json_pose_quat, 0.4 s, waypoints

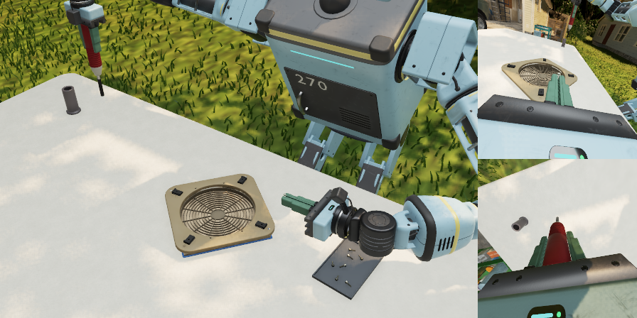R 366 -623 279, 0 0 -100, 5 100 0, 36. L 446 84 114, -1 -100 -9, -100 1 0, 2. Base. Camera 1142 477 837, -63 -48 -61, -59 81 -2
{"right": {"position": [0.366, -0.623, 0.279], "rotation": [0.001, -0.023, -1.000, 0.002], "gripper": 0.036}, "left": {"position": [0.446, 0.084, 0.114], "rotation": [0.479, 0.521, -0.523, 0.475], "gripper": 0.002}, "base": [0.000, 0.000, 0.000]}

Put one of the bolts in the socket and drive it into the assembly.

{"right": {"position": [0.396, -0.556, 0.259], "rotation": [-0.001, -0.017, -1.000, 0.001], "gripper": 0.026}, "left": {"position": [0.446, 0.085, 0.116], "rotation": [0.479, 0.520, -0.523, 0.476], "gripper": 0.000}}
